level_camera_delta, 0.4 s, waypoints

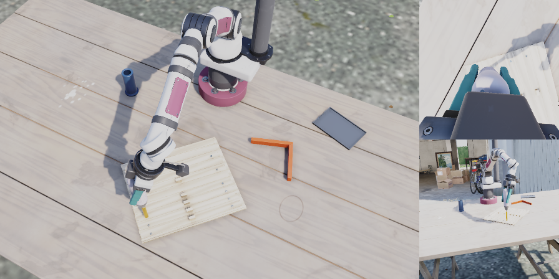R -187 927 456, -34 94 2, 5 0 100, 36. Camera 1091, 0 83 56, 100 0 0

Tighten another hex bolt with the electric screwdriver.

R497485505500500500490
